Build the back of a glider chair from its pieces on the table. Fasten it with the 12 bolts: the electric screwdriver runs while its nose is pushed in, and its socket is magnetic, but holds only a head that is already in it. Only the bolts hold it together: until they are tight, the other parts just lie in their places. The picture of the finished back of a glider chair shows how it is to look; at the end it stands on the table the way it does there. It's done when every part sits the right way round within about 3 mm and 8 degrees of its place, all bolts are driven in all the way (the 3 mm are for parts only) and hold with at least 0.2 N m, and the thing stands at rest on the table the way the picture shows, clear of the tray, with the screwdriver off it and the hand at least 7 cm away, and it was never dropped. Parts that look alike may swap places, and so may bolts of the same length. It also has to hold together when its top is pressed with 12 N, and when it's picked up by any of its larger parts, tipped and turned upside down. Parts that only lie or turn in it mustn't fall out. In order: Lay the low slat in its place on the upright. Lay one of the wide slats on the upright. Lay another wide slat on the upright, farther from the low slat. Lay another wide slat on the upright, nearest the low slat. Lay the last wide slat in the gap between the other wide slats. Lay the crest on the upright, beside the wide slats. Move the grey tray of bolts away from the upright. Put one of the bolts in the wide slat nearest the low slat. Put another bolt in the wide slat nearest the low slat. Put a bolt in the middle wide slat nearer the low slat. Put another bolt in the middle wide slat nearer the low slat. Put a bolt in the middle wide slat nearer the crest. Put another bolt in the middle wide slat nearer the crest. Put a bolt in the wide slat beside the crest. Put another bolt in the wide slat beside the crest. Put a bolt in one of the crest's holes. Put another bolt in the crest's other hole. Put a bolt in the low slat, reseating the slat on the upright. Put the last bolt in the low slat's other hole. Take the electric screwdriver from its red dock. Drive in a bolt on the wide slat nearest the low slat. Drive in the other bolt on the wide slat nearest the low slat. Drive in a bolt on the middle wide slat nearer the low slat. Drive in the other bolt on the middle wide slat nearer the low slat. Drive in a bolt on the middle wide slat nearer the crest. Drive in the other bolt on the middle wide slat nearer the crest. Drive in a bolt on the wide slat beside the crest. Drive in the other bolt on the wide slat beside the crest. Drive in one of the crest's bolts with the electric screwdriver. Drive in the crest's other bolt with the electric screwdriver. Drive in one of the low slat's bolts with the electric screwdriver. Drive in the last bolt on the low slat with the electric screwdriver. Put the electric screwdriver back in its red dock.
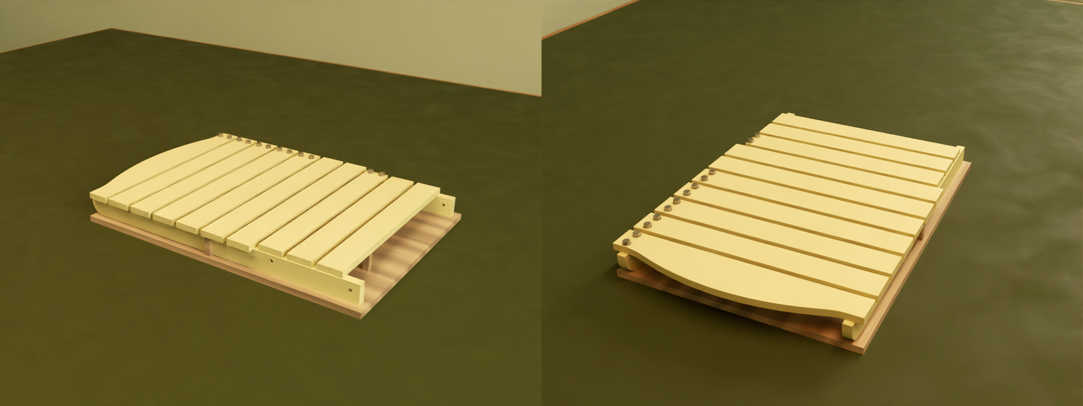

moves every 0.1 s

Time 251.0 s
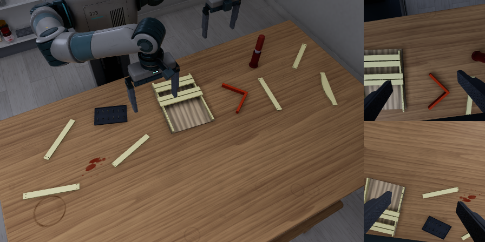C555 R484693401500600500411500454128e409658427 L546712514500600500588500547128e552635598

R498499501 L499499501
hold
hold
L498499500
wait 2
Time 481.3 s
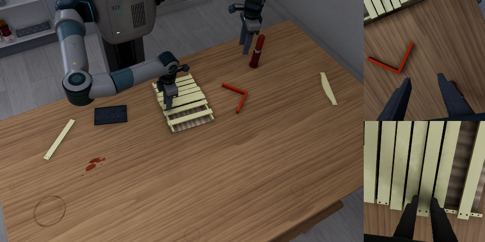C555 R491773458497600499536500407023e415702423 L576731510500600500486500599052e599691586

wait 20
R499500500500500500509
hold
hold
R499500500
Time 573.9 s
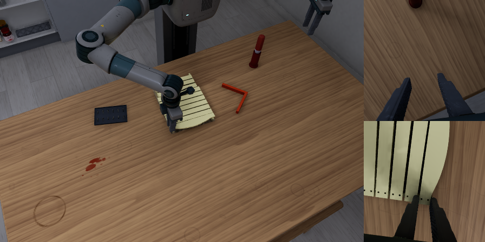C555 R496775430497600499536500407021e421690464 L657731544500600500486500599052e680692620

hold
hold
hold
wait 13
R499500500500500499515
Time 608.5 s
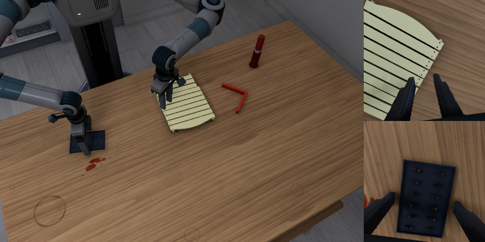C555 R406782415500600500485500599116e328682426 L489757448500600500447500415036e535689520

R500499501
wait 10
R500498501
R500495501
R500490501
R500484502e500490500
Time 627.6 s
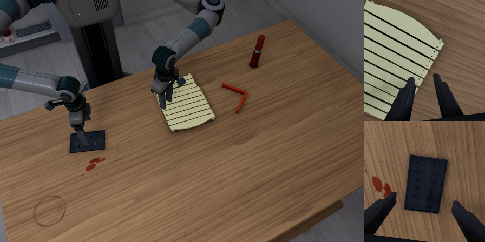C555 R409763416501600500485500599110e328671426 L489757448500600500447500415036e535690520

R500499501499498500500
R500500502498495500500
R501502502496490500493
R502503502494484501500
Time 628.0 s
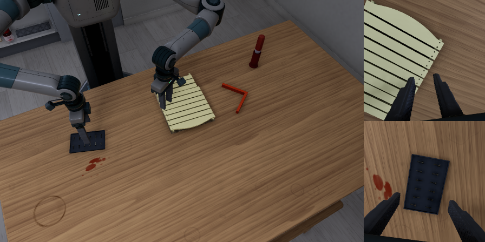C555 R409764416501600498480502598096e328671426 L489757448500600500447500415036e535690520

R503504502492478501493
R503505502490472502500
R503506502488467503493
R503506502487465505500e511496499
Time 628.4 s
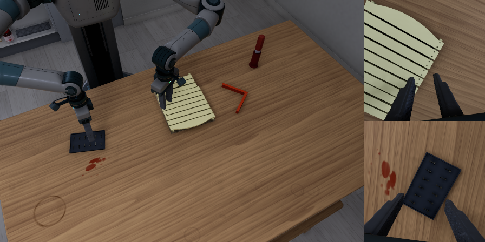C555 R410766416501599486450512585082e330671426 L489757448500600500447500415036e535690520

R503506502487464507493
R504506503487464508500
R504506503487464509493
R504506503487465510500
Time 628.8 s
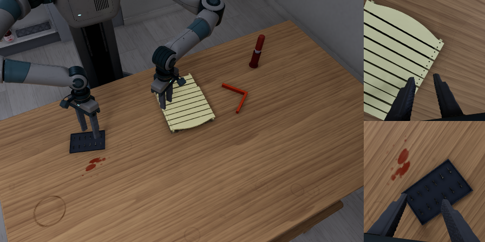C555 R412768417502596471416517552068e334670425 L490757448500600500447500415036e535690520

R503507503487466512493e521496498
R502507503487468513500
R503508503488472512493
R502511503490477510500
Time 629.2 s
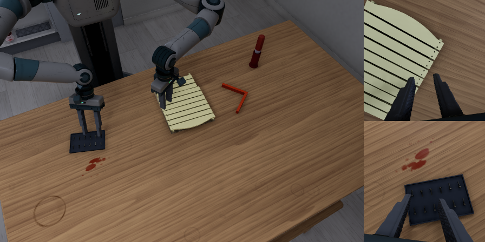C555 R413771418502590457401508512054e341668425 L490756448500600500447500415036e535689520

R502512502493483508493
R500512502495488506500e510511499
R500510501497493503493e503515499
R500508501e498517499
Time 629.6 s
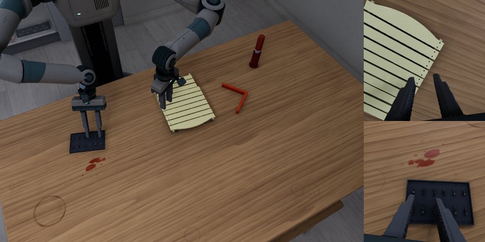C555 R414776418503587451400500494040e345672424 L490757448500600500447500415036e535689520

R500505501499500500493
hold
R500500501500500500493
hold
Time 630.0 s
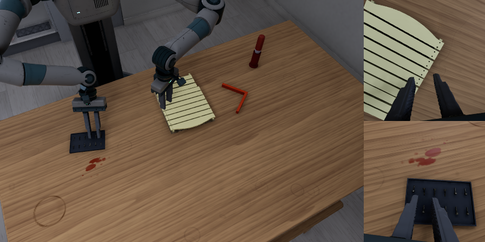C555 R414777418503587450400500494026e345674424 L490757448500600500447500415036e535688520

R499499500500500500493
hold
R499499501500500500493
R500499501
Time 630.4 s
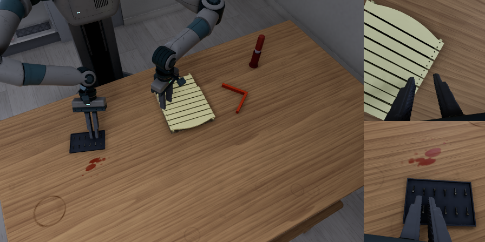C555 R414777418503587450400500494012e344674424 L490757448500600500447500415036e535688520

R500499501500500500496
hold
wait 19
R500501501
R499503501
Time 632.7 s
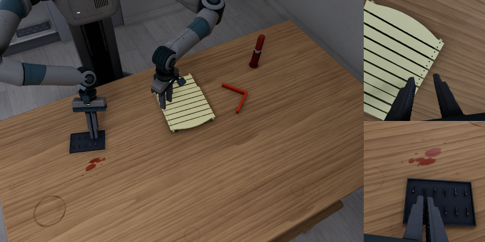C555 R414778418503587450400500494006e345674424 L490757448500600500447500415036e535688520

R499505501500499500500
R499505501
R499505500
R499503500
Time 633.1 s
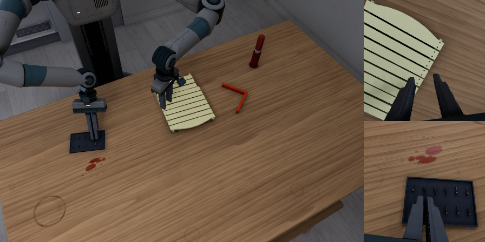C555 R413780418503587451400500493006e344676424 L490757448500600500447500415036e535688520

R499502500
hold
hold
hold
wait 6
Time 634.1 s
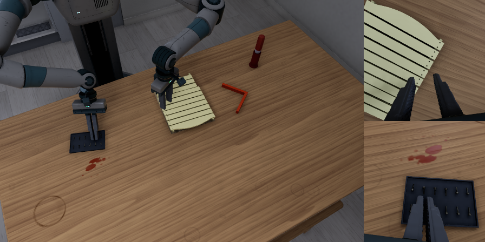C555 R413780418504587451400500493006e344677424 L490757448500600500447500415036e535688520

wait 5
R500499501500500500497 L499499501
L496498501500497500500
L491497501500494500500
L483495501500489500500
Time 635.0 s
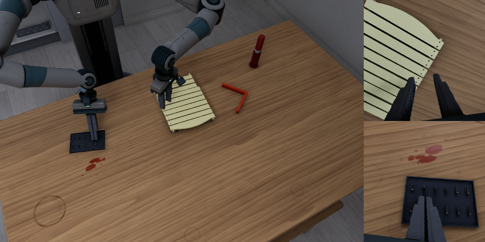C555 R413780418503587451400500493002e344676424 L488756448500600500450500413036e535688520

R500499500500500500497 L476494502500484499500
R500497501 L466493502500478499500
R500495501 L458492502500473500500
R500491502500500499500 L455493503500471500500
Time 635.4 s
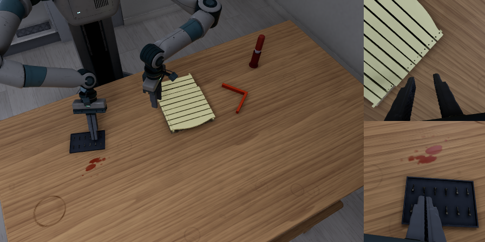C555 R413780418503587451400500493002e344676424 L478754448501600500473500404036e531688515

R500489502500501498500 L457495503500471500500
R504487504502504494500 L464498504500474500500
R508487507504507490500 L472502503500479500500
R513488512507511485500 L481505502500485501500
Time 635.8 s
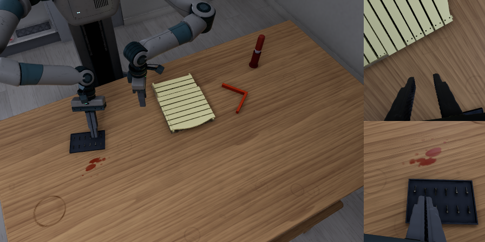C555 R415776419507588452400506497002e341675424 L464754449501600500505500400036e524690509

R518490516510514480500 L487507501500491501500
R521492519513517476500 L494507501500495500500
R524493520515520473500e471519503 L498507501
R526494521518522472500
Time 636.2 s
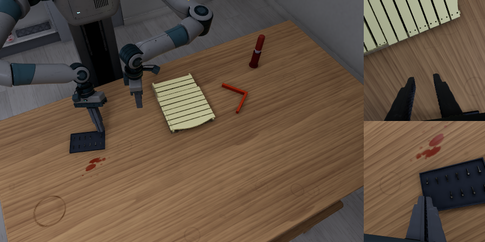C555 R422773425522590462407532520002e333679425 L461756449501600500514500401036e522692507

R527494521520522472500
R527493521522522473500
R527493521524522474500
R527493522526521475500e479526508
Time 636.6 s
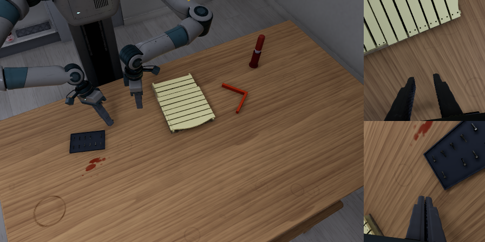C555 R431771432544587477432549554002e323689427 L461757449501600500514500401036e522692507

R526493522528520477500
R526492522529519479500
R525491522531519480500
R525491522531518482500
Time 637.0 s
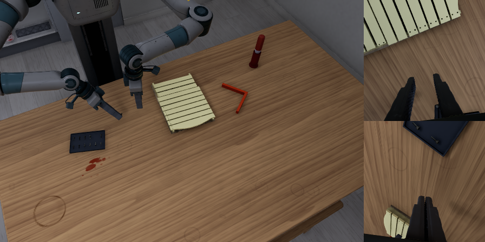C555 R441769440562578494461538584002e317698430 L461757449501600500514500401036e522692507

R526491522530516484500
R527492519527513487500e503521505
R528492517523511489500
R526494512517508492500
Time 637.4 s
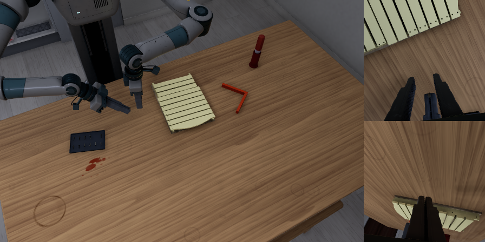C555 R450766446574566507482510598002e317706432 L461757449501600500514500401036e522692507

R522496510512505495500
R517497506507502497500
R512499505
R507500503
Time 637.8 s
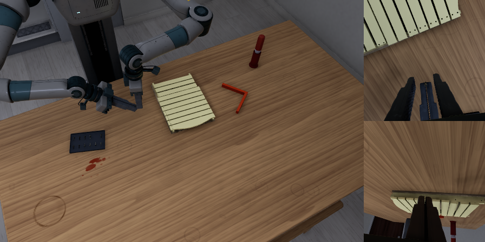C555 R457765448578562511487500599002e321710432 L461757449501600500514500401036e522692507

hold
R501499501
hold
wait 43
L500500502500500500493
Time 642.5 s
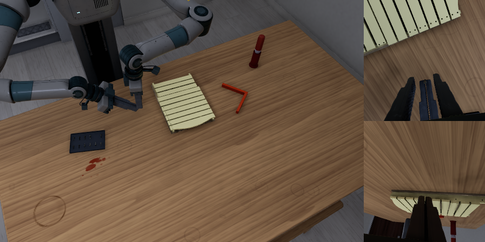C555 R458765449578562511487500599002e322710432 L461757449501600500514500401036e522692507

L500501502
L500503502500500500493
L499505501500500500493
L499507501500500500493
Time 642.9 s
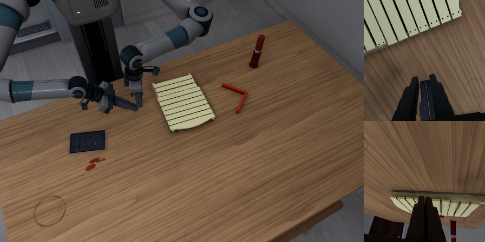C555 R458765449578562511487500599002e322710432 L461758449501600501514501401022e522693508

L499507501500500500493
L500506501500500500496
L500504501
L500503501
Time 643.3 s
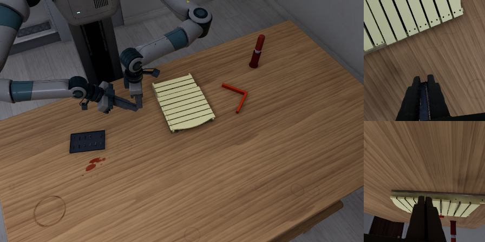C555 R458765449578562511487500599002e322710432 L461761449501600501514501401014e522694508

hold
hold
L500499501499500500494
hold
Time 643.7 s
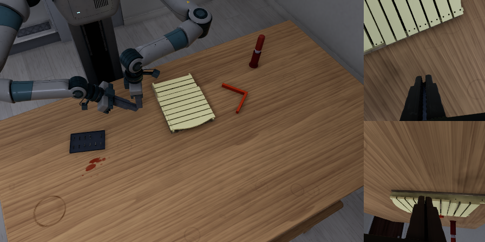C555 R458765449578562511486500599002e322710432 L461761449501600501514500401007e522694508

L500499501500500500497
hold
hold
hold
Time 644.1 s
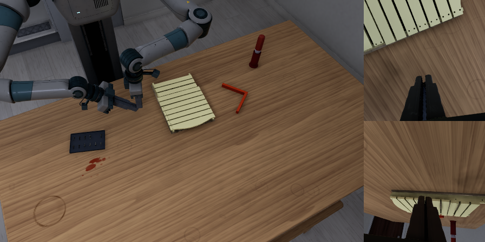C555 R458765449578562511487500599002e322710432 L461761449501600501514500401006e522694508

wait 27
R500499501499501500514
R500499501499501500507
R500499501500500500500
hold
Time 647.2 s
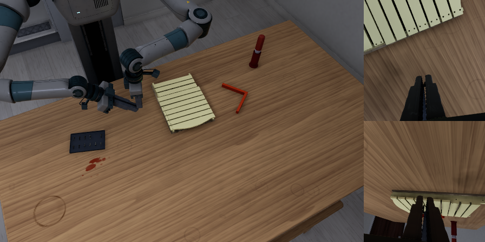C555 R458765449578562510487500599008e322711433 L461761449501600501514501401006e522694508

R500499501
R498499501e500496499
R495499501 L501498502
R492499500499500500500 L502497502
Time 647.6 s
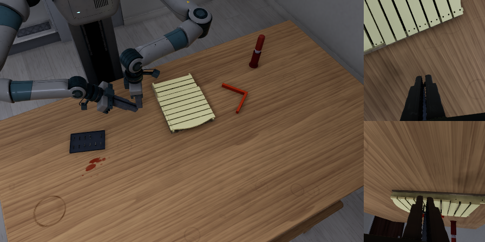C555 R457765448578562510487500599008e321709432 L461761449501600501514501401006e522694508

R487501499497499501500 L504496502500501500500
R483502496494498502500 L508495503500502500500
R478502491489496505500 L515496505500506501500
R474502487483493507500e489479497 L524498507500510501500
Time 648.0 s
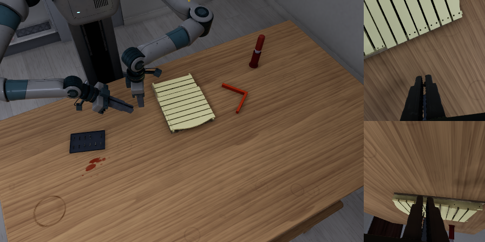C555 R451766446576564508485506599008e317708433 L463760450501600501511501401006e524693509

R470502481477489510500 L534500509500516500500
R466504476472486513500 L543503512499521500500
R463504472469484516500 L550505514500526500500
R461505470467482518500 L556507515500529500500
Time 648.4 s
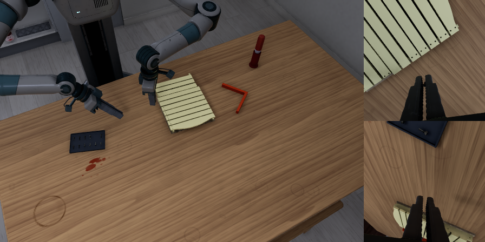C555 R439768438566575496467533588008e313698432 L477761453500600500487500401006e533693518

R462504469468480520500e501469494 L554509514500529500500
R461505469469479522500 L548512514500526500500
R461504469471479524500 L538513512500521500500
R460505469473478526500e510471494 L528513509500516500500
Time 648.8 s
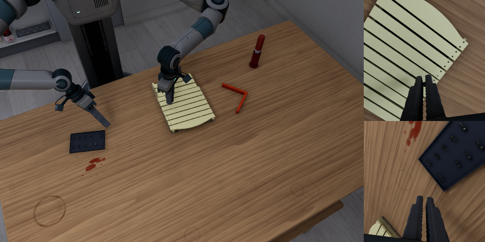C555 R425769427548585479437550559008e312688430 L495765458500600501456501410006e541693529

R461504468475478527500 L518511505500510500500
R462503467477477528500 L509510502499506499500
R462504470479477529500 L504509501
R462504471481478530500e520478494 L501506501
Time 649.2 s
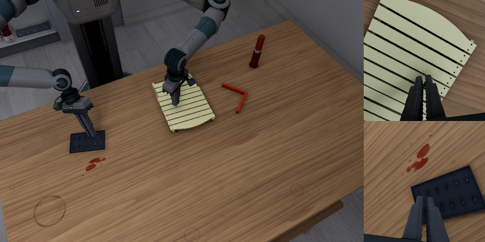C555 R412771415527589464410536523008e315679429 L500769459501600500447500415006e542694532

R464505474484480528500 L500503501500500500500
R470507478488483525500
R477510484491487520500
R485510490494491514500
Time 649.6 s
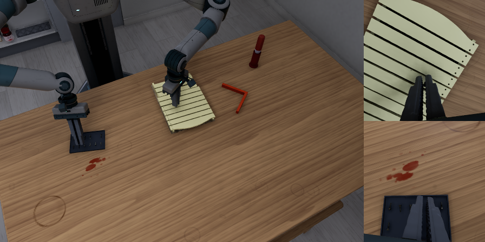C555 R400774407509588453400508497008e321674427 L500770459501600500447501415006e542694532

R491509494496495508500
R495508498498498504500
R498505500
hold
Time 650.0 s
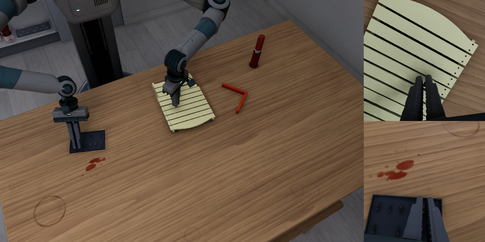C555 R398777405504587451400500492008e323675427 L500770459501600500447501415006e542694532

hold
R500500501
hold
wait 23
L499499501
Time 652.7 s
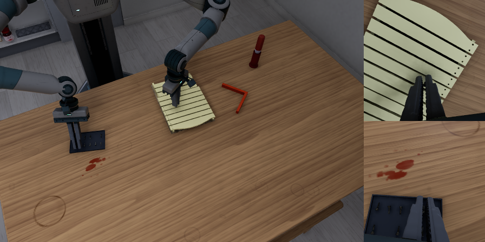C555 R398778405504587451400500493008e323675426 L500770459501600500447501415006e542694532

L489500499
L477502497
L470503496
L471503496
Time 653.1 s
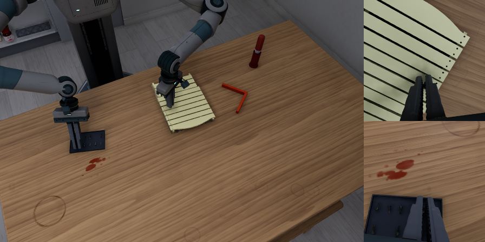C555 R398778405504587451400500493008e324675427 L492771457501600500447501415006e540695529

L479502497
L487501499
L494501500
hold
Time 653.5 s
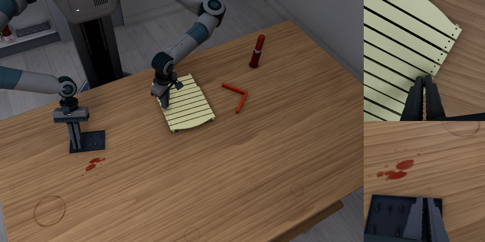C555 R398778405504587451400500492008e324675426 L488772457501600500447501415006e537696526

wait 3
L500500501
hold
hold
L500500501
L501500501
hold
L500500502
hold
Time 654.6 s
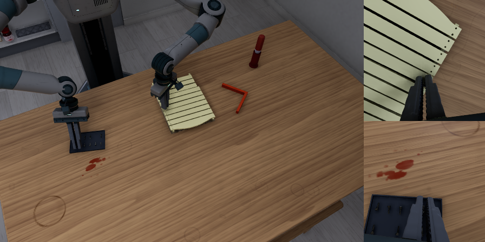C555 R398778405504587451400500493008e323675427 L488772457500600500447500415006e537696526

hold
L500500501
hold
L500501500
hold
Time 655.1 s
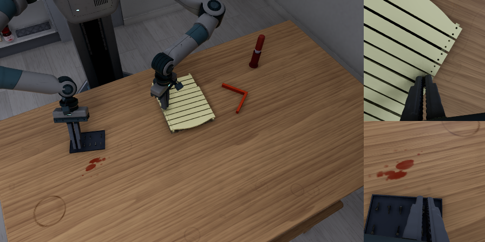C555 R398778405504587451400500493008e323675426 L488773457500600500447500415006e537697526

L500500501
hold
L500500501
L500500501
L500500502
L500500502
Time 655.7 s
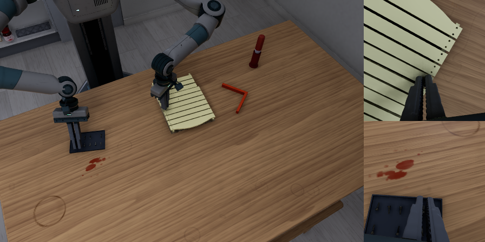C555 R398778405504587451400500493008e324675427 L488773457501600500447500415006e537697526

hold
L500500501
L500501501
hold
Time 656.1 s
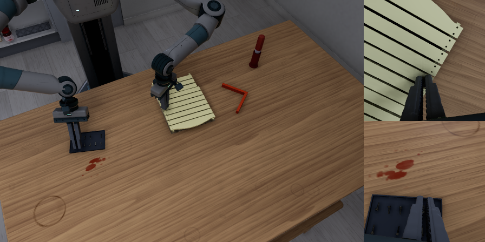C555 R398778405504587451400500493008e323675426 L488774457500600500447500415006e537697526

hold
hold
hold
L499500501
hold
L500500501
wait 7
Le489547508
